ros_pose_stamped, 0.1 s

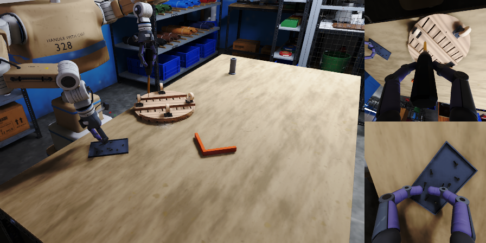R 423 -210 21, 4 22 -98, 98 -20 0, 8, tips 0 -13 130, 0 12 131. L 377 173 220, 23 -21 -95, 8 98 -20, 25, tips 0 20 145, 0 -22 145. Base. Camera 1130 -748 606, -45 73 -51, 85 52 0
right_pose: {position: {x: 0.4230, y: -0.2098, z: 0.0212}, orientation: {x: -0.770, y: -0.628, z: -0.086, w: 0.071}}
right_gripper: {position: 0.0084}
right_thumb: {thumb_x: 0.0000, thumb_y: -0.0130, thumb_z: 0.1303}
right_index: {index_x: 0.0000, index_y: 0.0120, index_z: 0.1307}
left_pose: {position: {x: 0.3767, y: 0.1729, z: 0.2204}, orientation: {x: 0.030, y: 0.987, z: -0.104, w: 0.120}}
left_gripper: {position: 0.0255}
left_thumb: {thumb_x: 0.0000, thumb_y: 0.0204, thumb_z: 0.1445}
left_index: {index_x: 0.0000, index_y: -0.0217, index_z: 0.1455}
base: {forward: 0.0000, left: 0.0000, turn_left: 0.000}

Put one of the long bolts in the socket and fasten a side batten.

right_pose: {position: {x: 0.4230, y: -0.2099, z: 0.0213}, orientation: {x: -0.770, y: -0.628, z: -0.087, w: 0.071}}
right_gripper: {position: 0.0088}
right_thumb: {thumb_x: 0.0000, thumb_y: -0.0132, thumb_z: 0.1303}
right_index: {index_x: 0.0000, index_y: 0.0121, index_z: 0.1306}
left_pose: {position: {x: 0.3673, y: 0.2054, z: 0.2164}, orientation: {x: 0.012, y: 0.994, z: -0.040, w: 0.104}}
left_gripper: {position: 0.0108}
left_thumb: {thumb_x: 0.0000, thumb_y: -0.0102, thumb_z: 0.1286}
left_index: {index_x: 0.0000, index_y: 0.0237, index_z: 0.1175}
